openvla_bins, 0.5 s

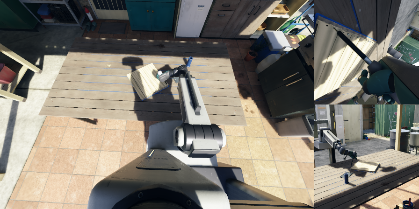R 2 -260 895, -65 -55 53, -56 81 15, 0, tips 35 65 101, 18 32 74, 5 29 74, -8 26 68, -20 27 69. Base. Camera 884, 0 -36 -93

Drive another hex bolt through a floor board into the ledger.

127 128 132 118 126 139 0 128 128 128 128 128 128 128 128 128 128 128 128 128 128 128 128 128 128
